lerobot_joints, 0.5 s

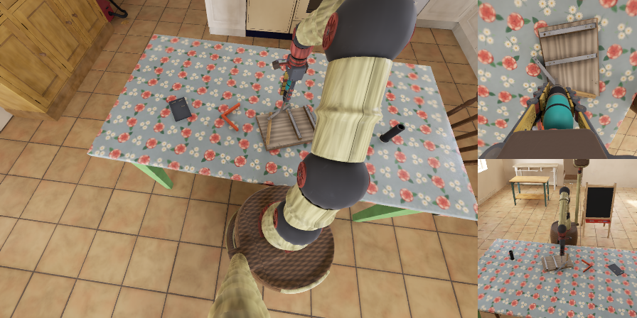R joints 24 14 25 89 0 53 78, 559 -238 950, -1 0 -100, -98 21 0, 34. Torso joints 155. Base. Camera 34 170 1623, 38 -13 -91, -31 -95 0
{"j1.pos": 24.3, "j2.pos": 13.9, "j3.pos": 25.1, "j4.pos": 88.7, "j5.pos": 0.1, "j6.pos": 52.9, "j7.pos": 77.9, "grip.pos": 25, "t1.pos": 154.5, "forward.pos": 0.0, "left.pos": 0.0, "turn_left.pos": 0.0}

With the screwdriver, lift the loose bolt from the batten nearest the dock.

{"j1.pos": 29.5, "j2.pos": 16.9, "j3.pos": 24.5, "j4.pos": 85.6, "j5.pos": -0.8, "j6.pos": 53.1, "j7.pos": 66.7, "grip.pos": 0, "t1.pos": 154.6, "forward.pos": -0.1, "left.pos": -0.1, "turn_left.pos": 0.0}
